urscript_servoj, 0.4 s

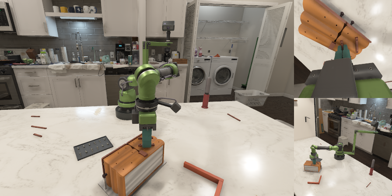R joints -7 71 -91 85 34 114 23, 385 -287 122, 0 0 -100, -67 74 0, 6. Camera 634 -599 417, -59 74 -33, 78 62 0
servoj([-0.1277, 1.2454, -1.5938, 1.4763, 0.5939, 1.9836, 0.3945])
rq_move(238)

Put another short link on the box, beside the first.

servoj([-0.1283, 1.2533, -1.5900, 1.4816, 0.6059, 1.9751, 0.3961])
rq_move(255)
